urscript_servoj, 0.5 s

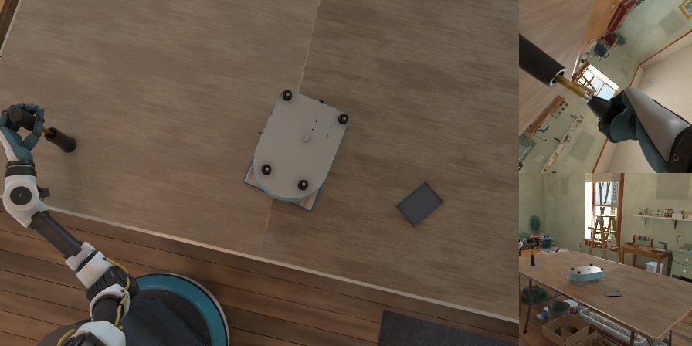R joints 19 7 90 -62 -42 -27, 577 -415 225, 25 -97 -2, 97 25 -4, 0, tips 16 39 122, 21 54 124, 4 47 121, -12 47 119, -27 60 108. Torso joints 319. Base. Camera -63 -526 1259, 13 -14 -98, -73 -68 0
servoj([0.3307, 0.1273, 1.5690, -1.0746, -0.7312, -0.4770])
rq_move(255)
set_thumb([0.016, 0.039, 0.122])
set_index([0.021, 0.054, 0.124])
set_middle([0.004, 0.047, 0.121])
set_ring([-0.012, 0.047, 0.119])
set_little([-0.027, 0.060, 0.108])
set_torso([0.319])
set_base([0.000, 0.000, 0.0000])

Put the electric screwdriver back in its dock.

servoj([0.2813, 0.1411, 1.4332, -1.2602, -0.6623, -0.2109])
set_thumb([0.016, 0.057, 0.116])
set_index([0.020, 0.042, 0.120])
set_middle([0.004, 0.048, 0.121])
set_ring([-0.012, 0.046, 0.119])
set_little([-0.027, 0.059, 0.108])
set_base([0.000, 0.000, 0.0002])
